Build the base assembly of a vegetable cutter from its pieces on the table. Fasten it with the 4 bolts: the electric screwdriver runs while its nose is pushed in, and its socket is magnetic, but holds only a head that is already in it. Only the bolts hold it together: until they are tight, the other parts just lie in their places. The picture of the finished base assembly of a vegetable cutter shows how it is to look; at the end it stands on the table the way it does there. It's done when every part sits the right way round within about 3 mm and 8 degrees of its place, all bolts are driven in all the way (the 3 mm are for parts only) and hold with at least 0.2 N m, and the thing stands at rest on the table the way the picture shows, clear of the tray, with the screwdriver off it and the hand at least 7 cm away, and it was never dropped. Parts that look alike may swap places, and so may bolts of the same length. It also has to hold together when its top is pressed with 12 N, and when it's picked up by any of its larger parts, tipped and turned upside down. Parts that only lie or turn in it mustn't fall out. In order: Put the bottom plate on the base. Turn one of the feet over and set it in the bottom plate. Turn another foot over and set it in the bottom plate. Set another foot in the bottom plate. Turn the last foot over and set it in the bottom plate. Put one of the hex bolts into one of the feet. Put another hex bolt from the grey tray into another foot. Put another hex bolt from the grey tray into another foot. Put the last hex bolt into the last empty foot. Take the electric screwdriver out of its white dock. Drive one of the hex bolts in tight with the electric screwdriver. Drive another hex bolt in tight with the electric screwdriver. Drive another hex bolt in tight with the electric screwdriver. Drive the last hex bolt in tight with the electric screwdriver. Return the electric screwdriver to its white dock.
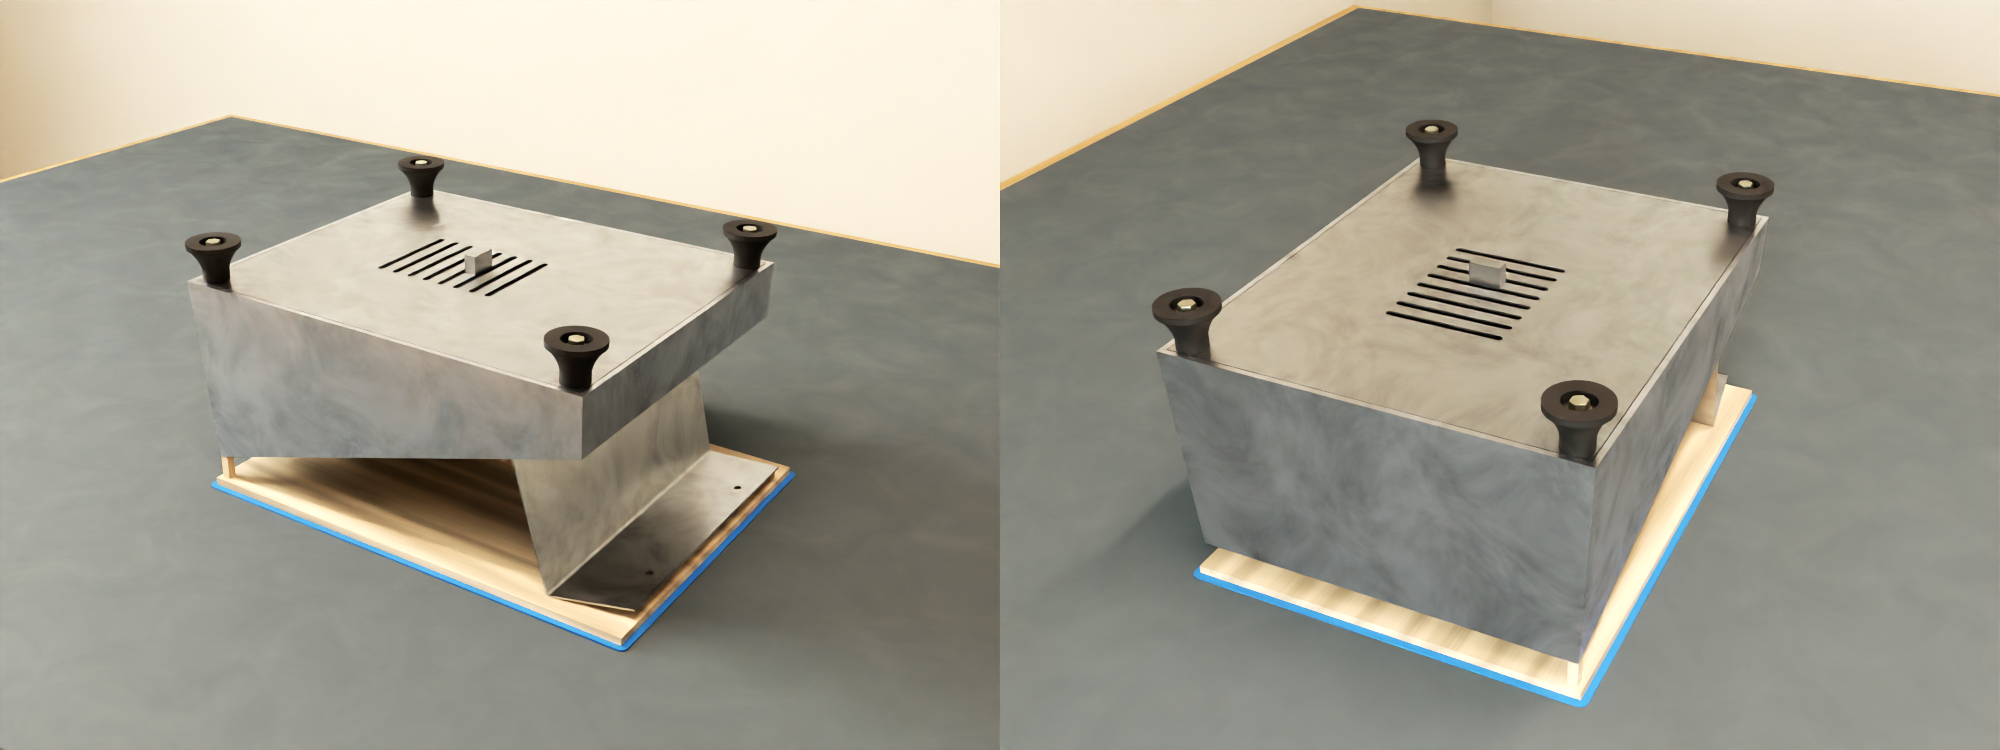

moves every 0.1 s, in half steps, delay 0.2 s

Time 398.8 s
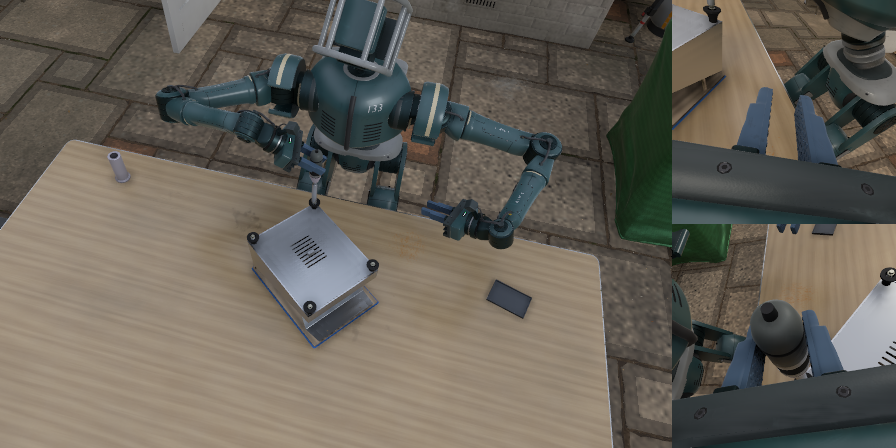C554 R507752480585553496495500400032e403745524 L578779472421527556559504581022e658754506

hold
hold
L500500500
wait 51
R500500500
R503504501
R503508501
R501510502
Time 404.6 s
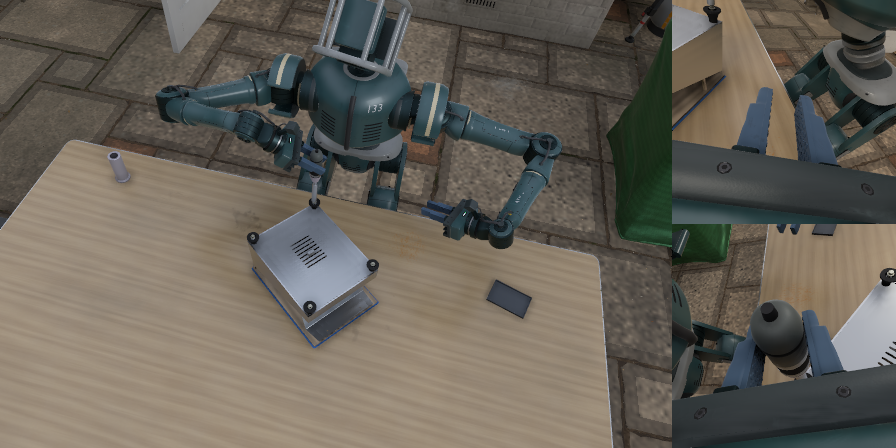C554 R507752479585553496495500400032e403746524 L578779472421527556559504581022e658754506

R500512500
hold
hold
hold
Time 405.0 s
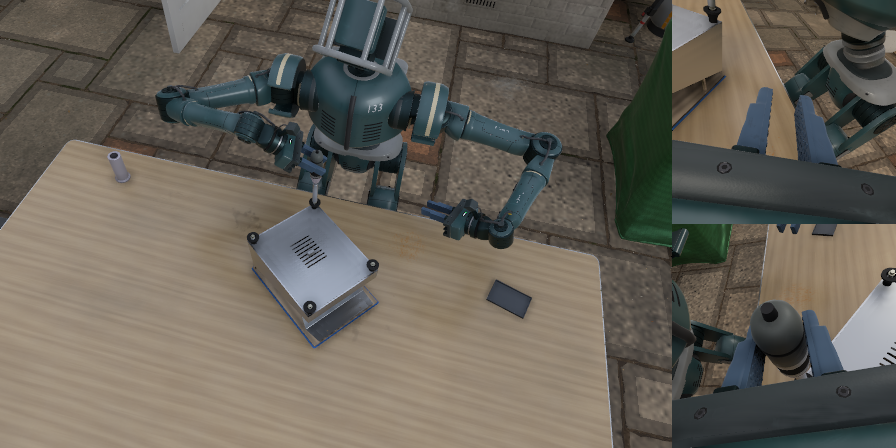C554 R507753480585552496495500400032e403746524 L578779472421527556559504581022e658754506

R500504500
R500506500
R500508500
hold
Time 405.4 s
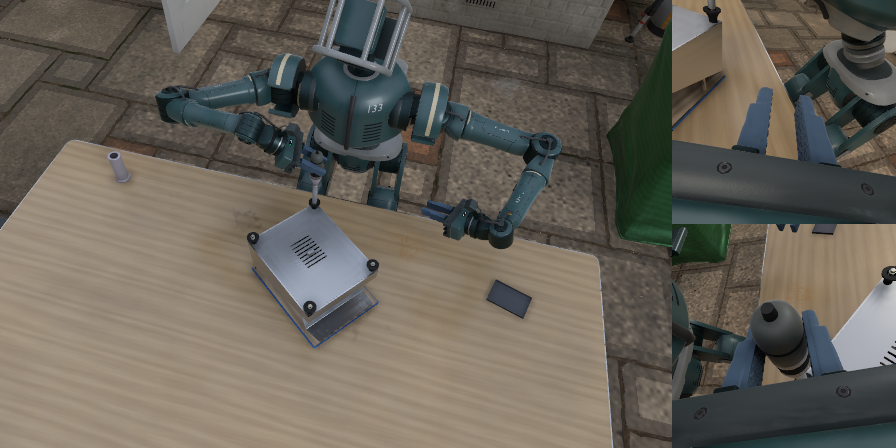C554 R507753480585553496495500400032e403746524 L578779472421527556559504581022e658754506

hold
R500506500
hold
hold
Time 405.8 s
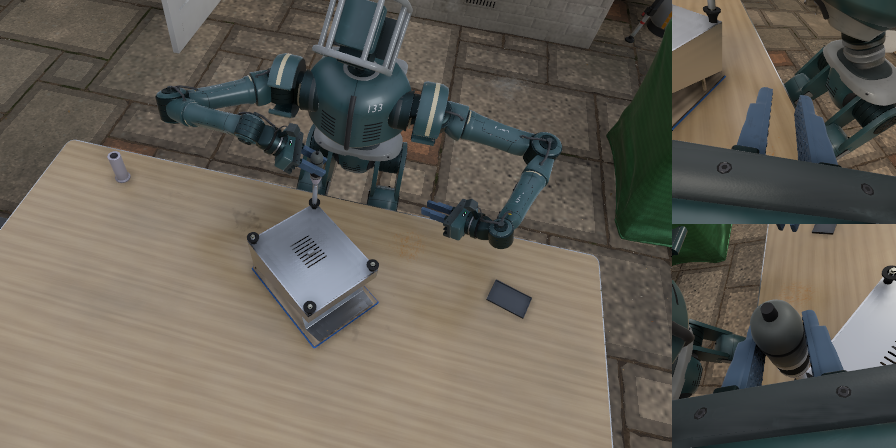C554 R507754480585553496495500400032e402746524 L578779472421527556559504581022e658754506

hold
Re508550482
Le500496500
Re505524491
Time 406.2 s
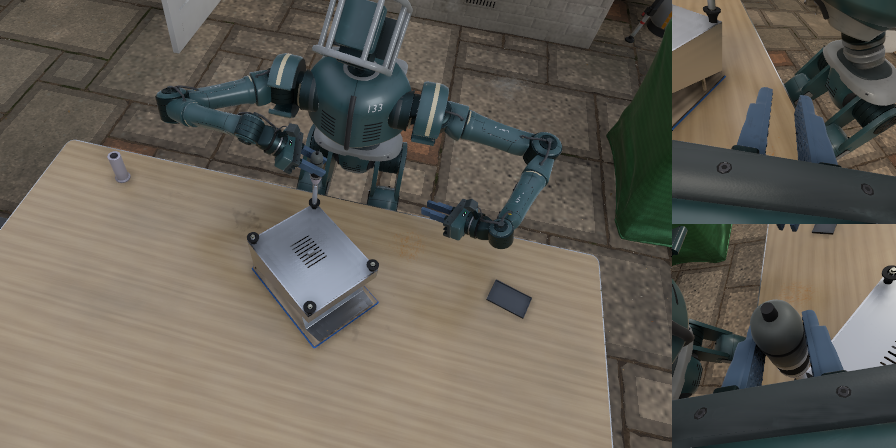C554 R508754480585553496495500400032e403750523 L578779472421527556559504581022e658755506

hold
R500508500
R500508500
R500508500
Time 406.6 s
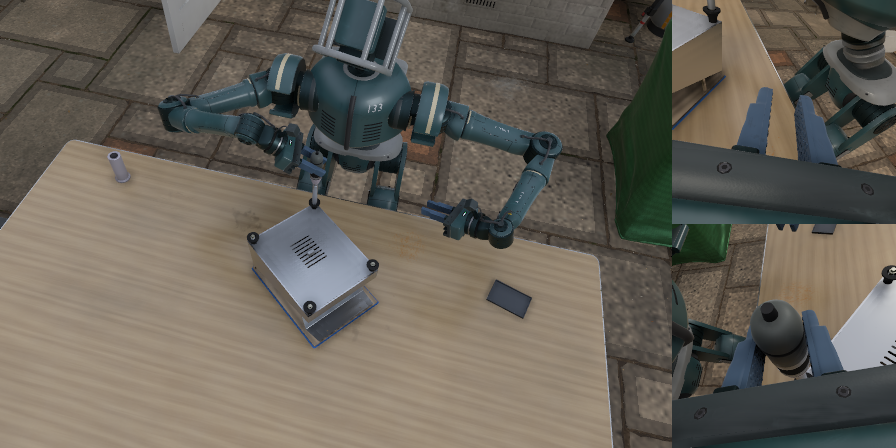C554 R507754480585553496495500400032e403752522 L578779472421527556559504581022e658754506

R500508500
R500510500
hold
hold
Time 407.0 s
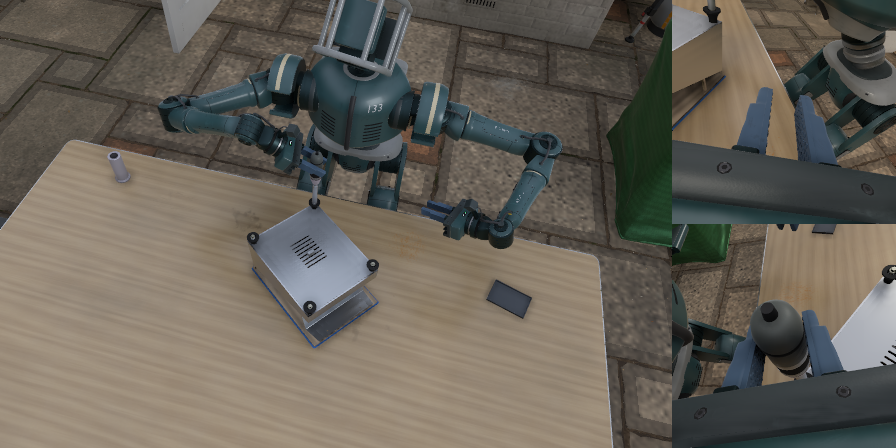C554 R507754480585553496495500400032e403753522 L578779472421527556559504581022e658754506

R502508499
R502510499
hold
R500508500
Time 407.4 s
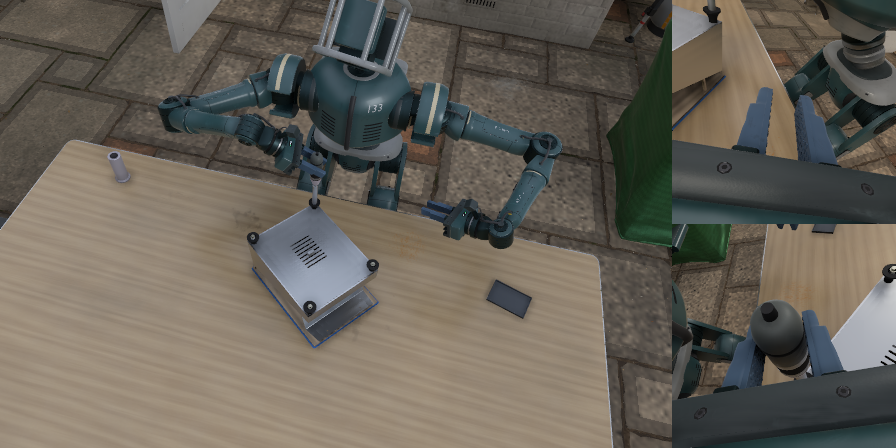C554 R507754480585553496495500400032e403753522 L578779472421527556559504581022e658754506

R500508500
R500510500
hold
hold
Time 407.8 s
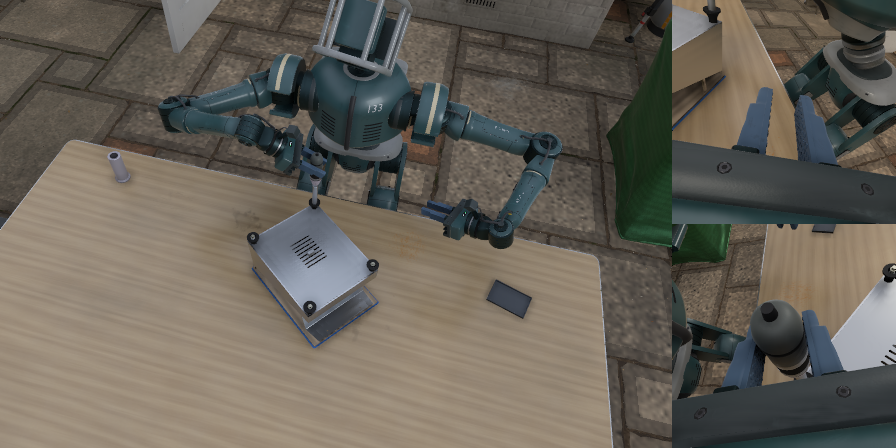C554 R507755480585553496495500400032e403753522 L578779472421527556559504581022e658754506

hold
R500510500
hold
hold
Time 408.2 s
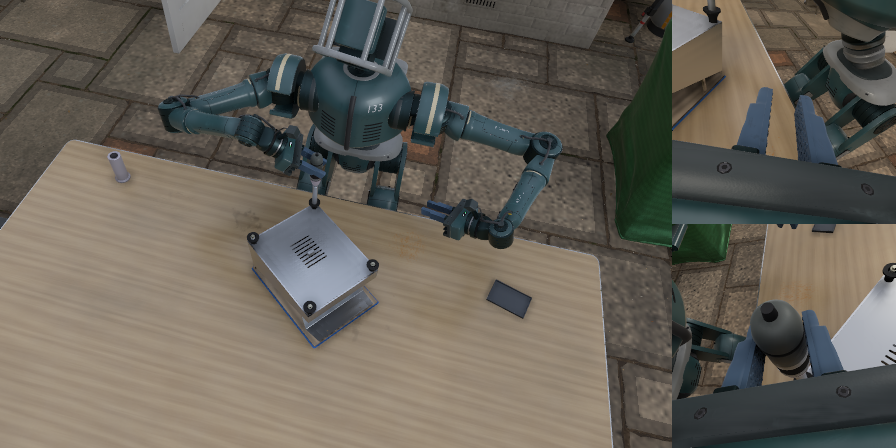C554 R507755480585553496495500400032e403753522 L578779472421527556559504581022e658754506

hold
R500510500
hold
hold
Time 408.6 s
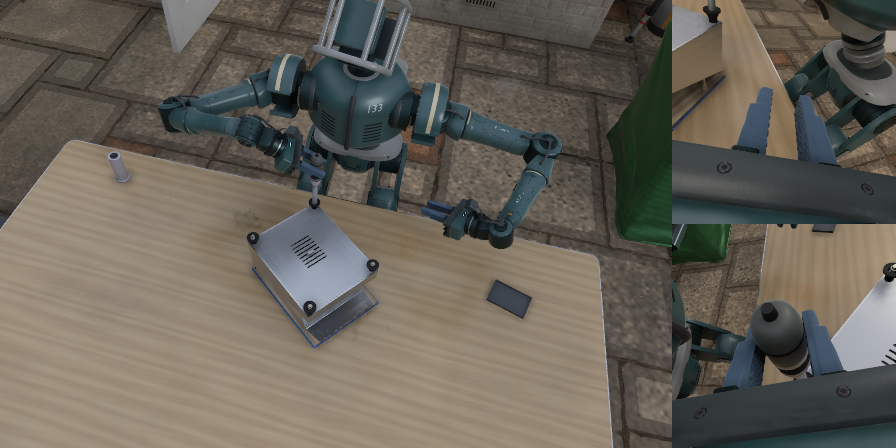C554 R507755480585552496495500400032e403753523 L578779472421527556559504581022e658754506

hold
R501510497
hold
hold
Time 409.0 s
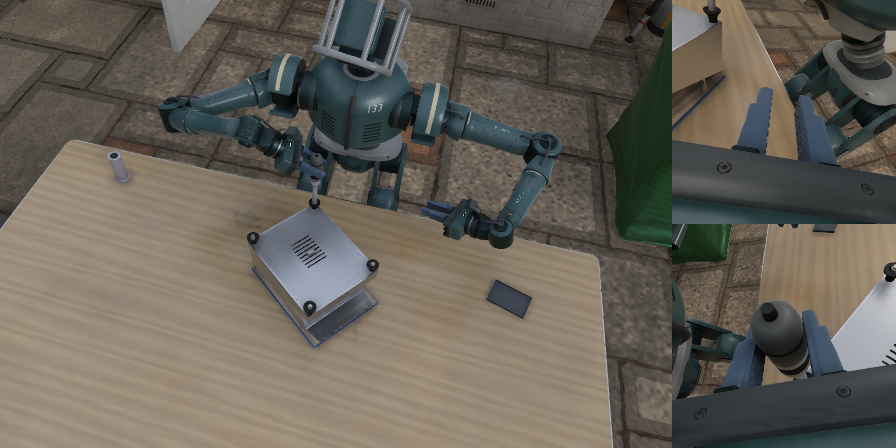C554 R507756480585552496495500400032e403754523 L578779472421527556559504581022e658754506

hold
hold
hold
hold
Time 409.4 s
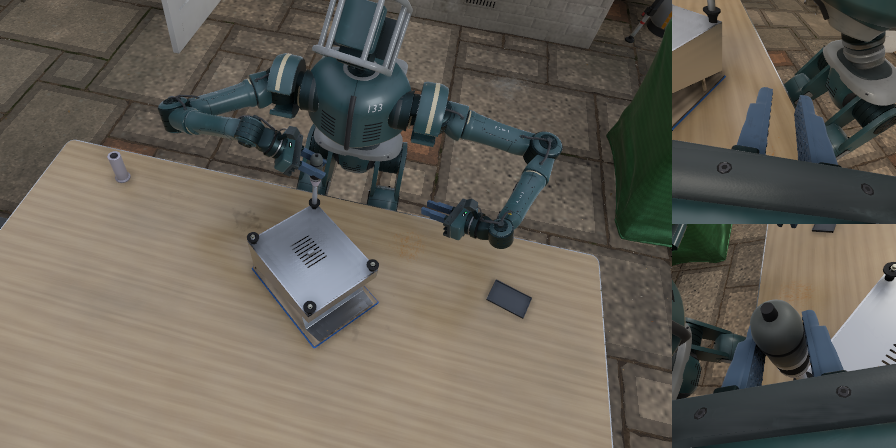C554 R507756480585552496495500400032e403754522 L578779472421527556559504581022e658754506

hold
hold
Re527586471
hold
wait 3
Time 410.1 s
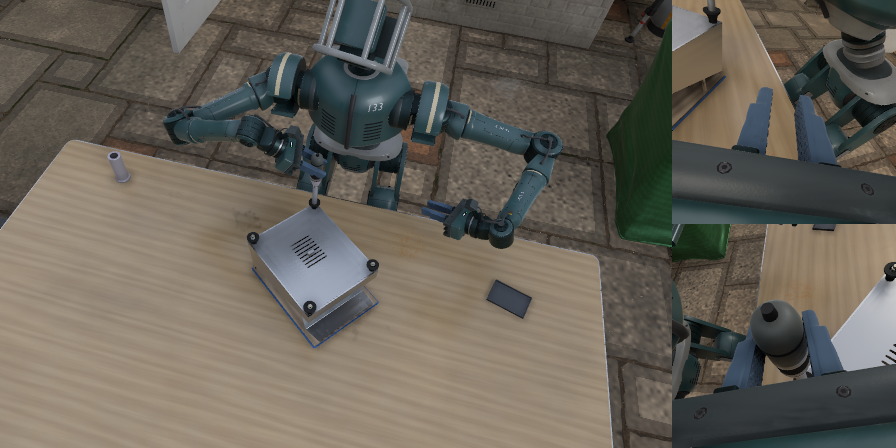C554 R507756480585553496495500400032e407764519 L578779472421527556559504581022e658753506

hold
hold
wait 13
R502502499
R502488499
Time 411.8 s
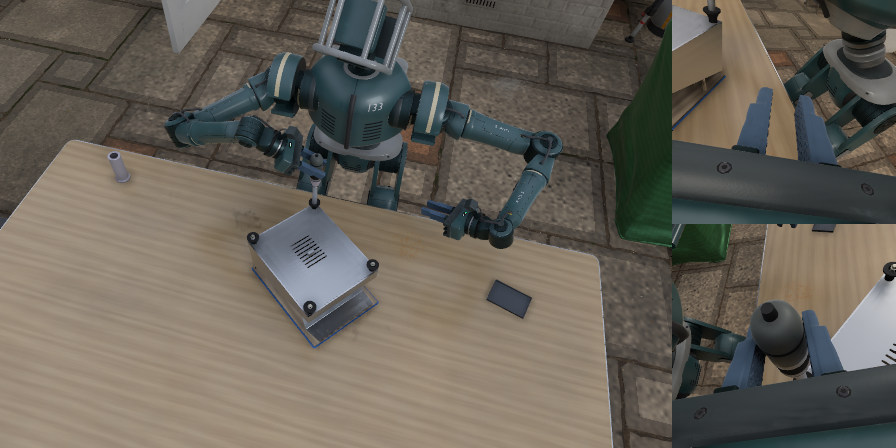C554 R507756480585552496495500400032e407764519 L578779472421527556559504581022e658753506

R504470494
R508458488500502500500
R521452472499506498500
R539458447499510498500
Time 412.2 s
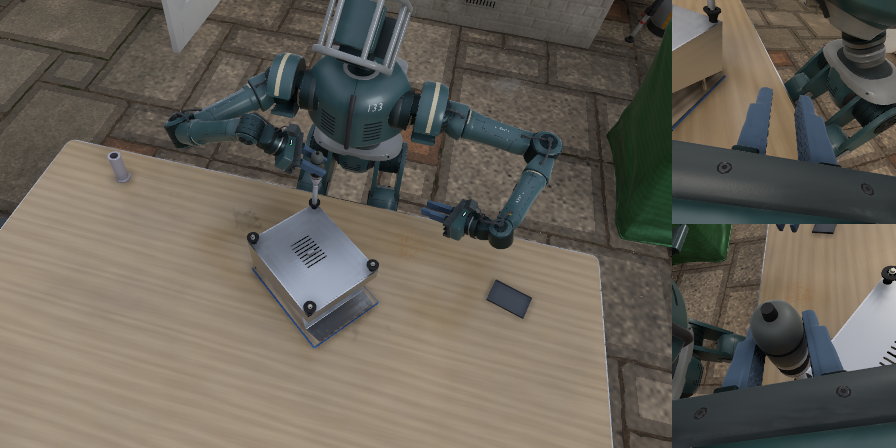C554 R508750478585553496495501400032e408761515 L578779472421527556559504581022e658753506

R555468425500514500500
R566478414500518500500
R569486411499520498500
R569490411497520499500
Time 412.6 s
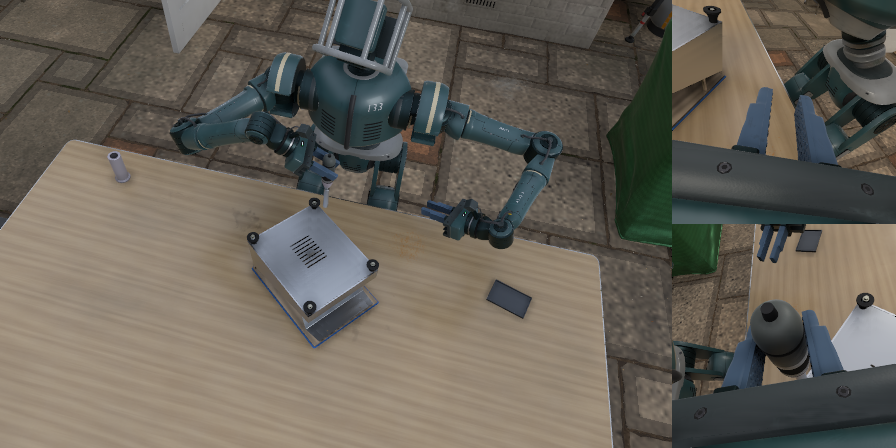C554 R517744467584553490488501401032e415757506 L578779472421527556559504581022e658753506

R568492413497518499500
R566494414499518498500
R565500412499520498500
R563506413500520500500
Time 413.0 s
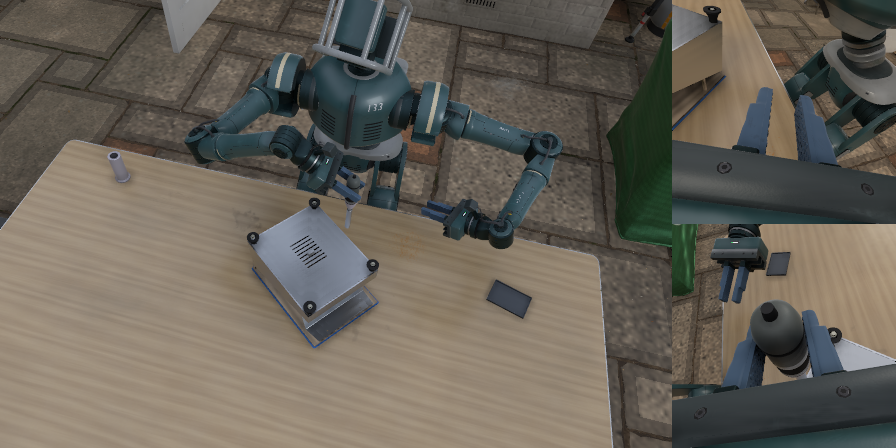C554 R531742448583552479475500403032e428751494 L578779472421527556559504581022e658753506

R557514422500516500500
R544520438499512498500
R529526460
R511526480
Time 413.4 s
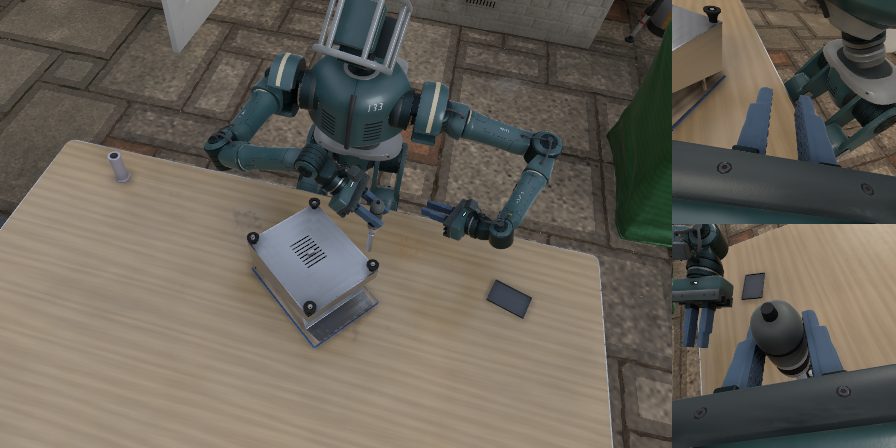C554 R544744431579552469463501407032e442747485 L578779472421527556559504581022e658753506

R500522494
hold
R499502503
hold
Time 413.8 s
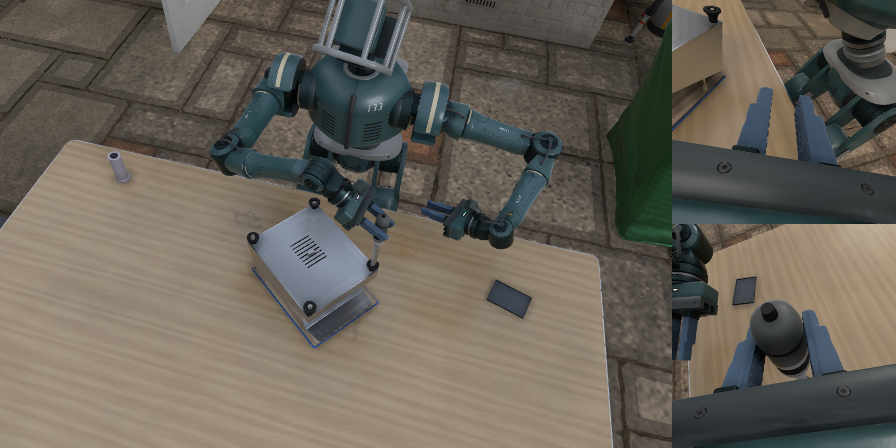C554 R547749427579552467462501408032e446750484 L578779472421527556559504581022e658753506

hold
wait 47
R500502500
R499508503
R499512503
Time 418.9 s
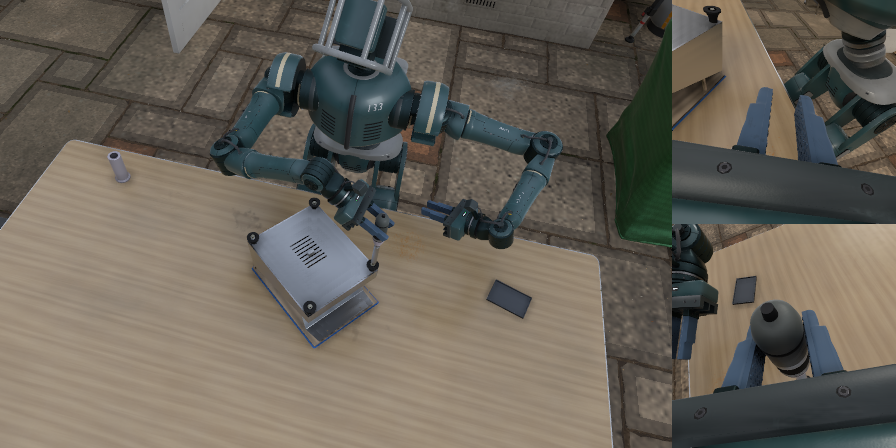C554 R547749427579552467462501408032e446750484 L578779472421527556559504581022e658753506

R498512501
R500510500
R500510500
R500510500
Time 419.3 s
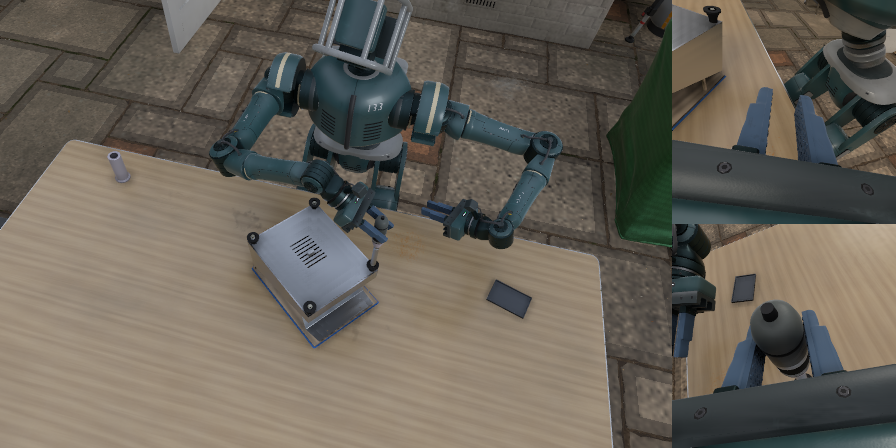C554 R547752428579552468462501408032e445752484 L578779472421527556559504581022e658753506

R498512501
R500514500
R500514500501500502500
hold
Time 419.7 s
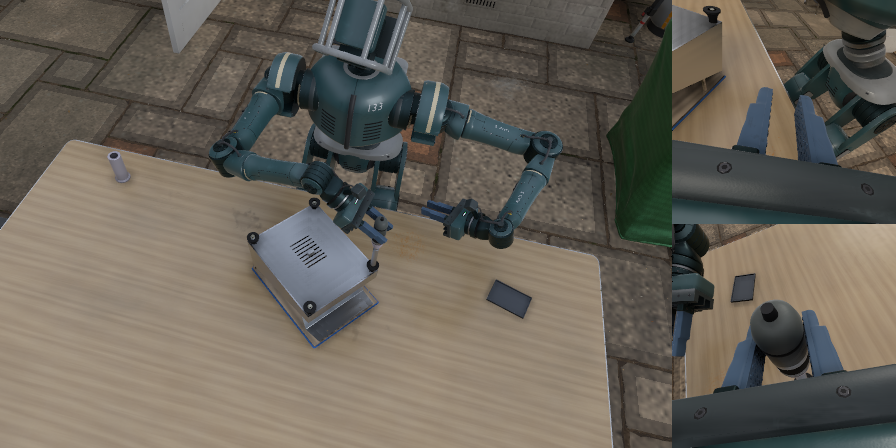C554 R546753428580551467462501408032e445752484 L578779472421527556559504581022e658753506

R502510499
R501512497
hold
R502512499
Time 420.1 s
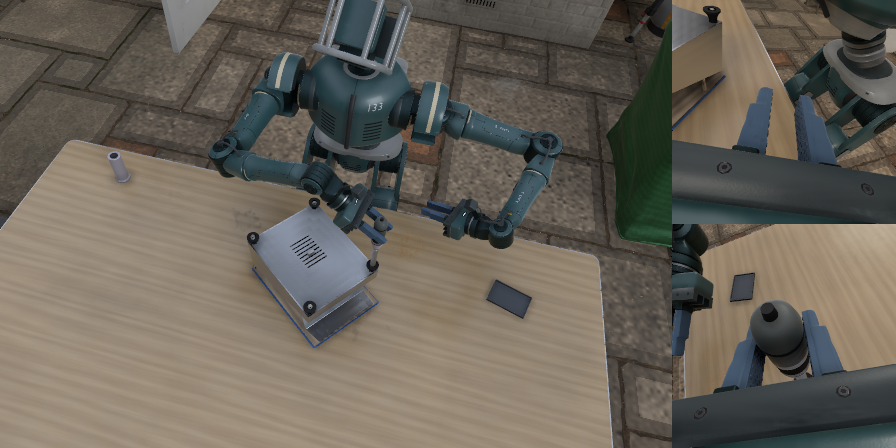C554 R546754428579551467462500408032e445753484 L578779472421527556559504581022e658753506

R502512499
hold
hold
hold
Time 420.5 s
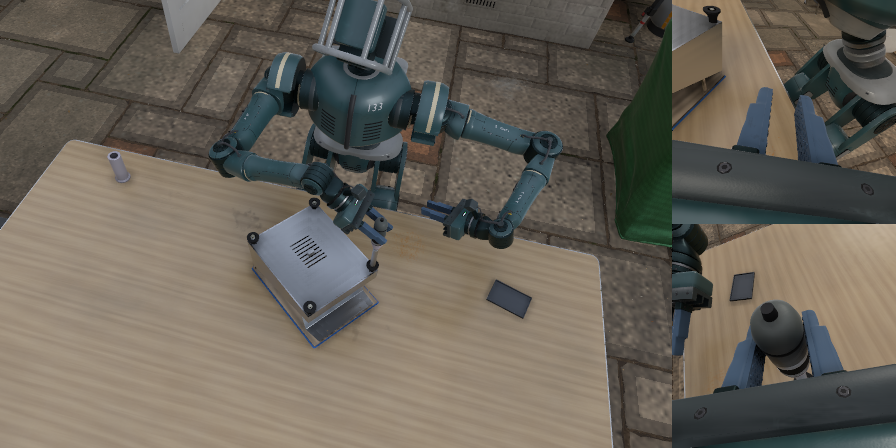C554 R546754428579552467462500408032e445753484 L578779472421527556559504581022e658753506

hold
hold
hold
hold
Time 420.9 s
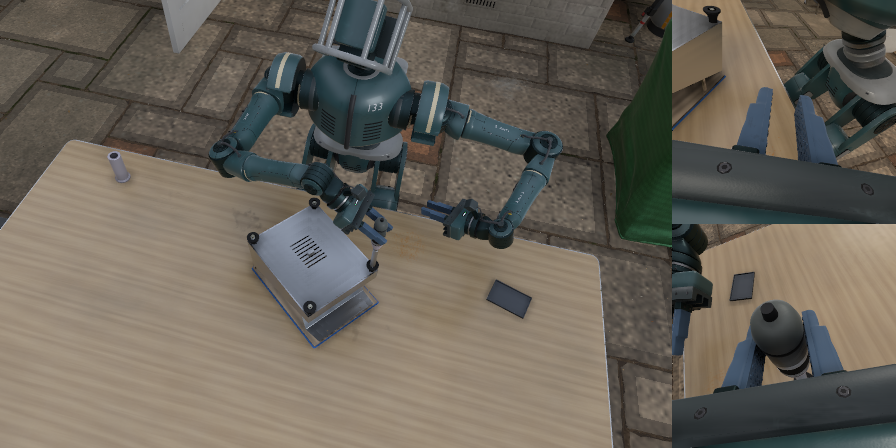C554 R546754428579552467462500408032e445753484 L578779472421527556559504581022e658753506

hold
hold
R500512500
hold
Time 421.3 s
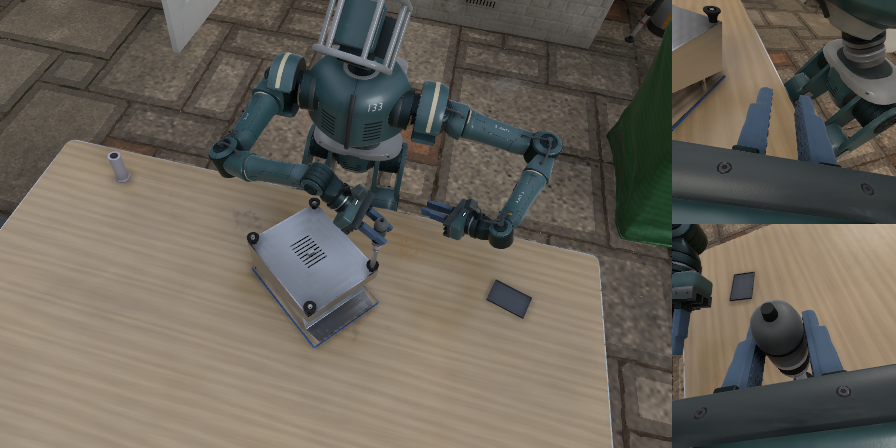C554 R546754428579552467462500408032e445753484 L578779472421527556559504581022e658753506

R499514498
R501514497
R501514497
hold
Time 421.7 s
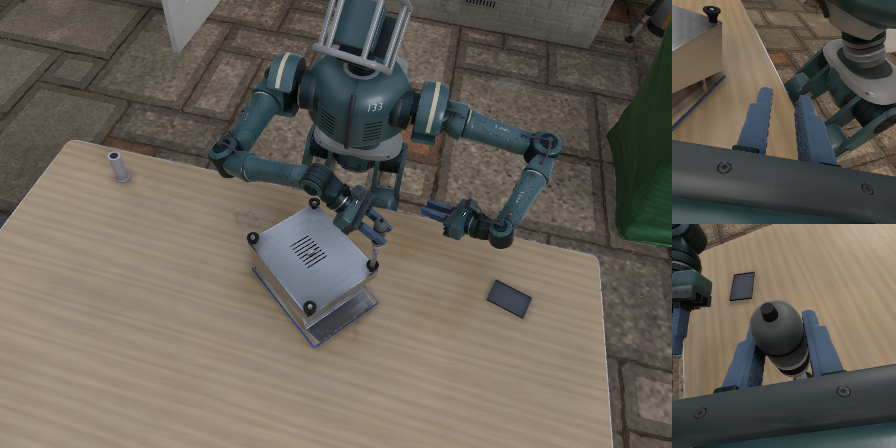C554 R546755428579551467462500408032e444753485 L578779472421527556559504581022e658753506

R502514499
hold
R499514498
R499516498
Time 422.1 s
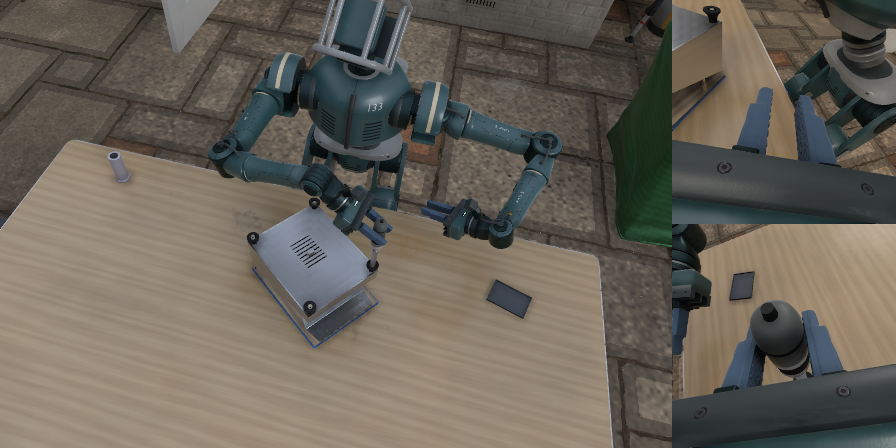C554 R546755428579551467462500408032e444753485 L578779472421527556559504581022e658753506

hold
hold
hold
R502516499
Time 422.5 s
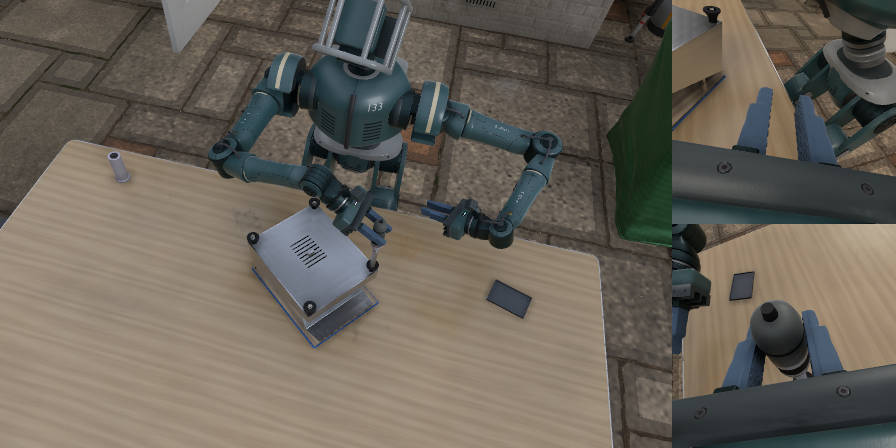C554 R546755428579551467462500408032e444754485 L578779472421527556559504581022e658753506

hold
hold
hold
hold
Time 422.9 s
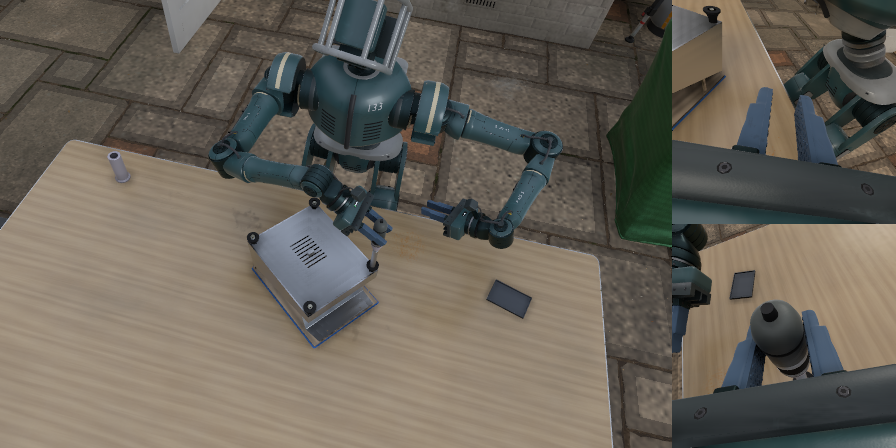C554 R546755428580551468463500407032e444754485 L578779472421527556559504581022e658753506

R500516496
hold
R501518497
hold
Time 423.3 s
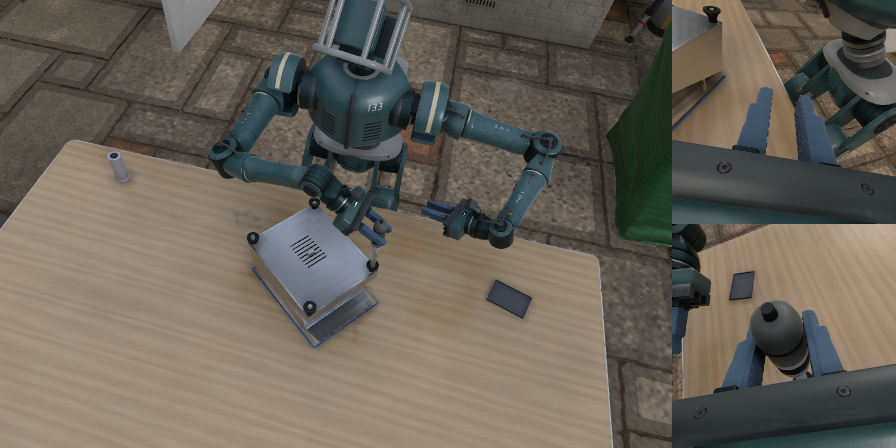C554 R546755428579551467462500408032e444754485 L578779472421527556559504581022e658753506

hold
hold
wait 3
Re504516498
Le501504502
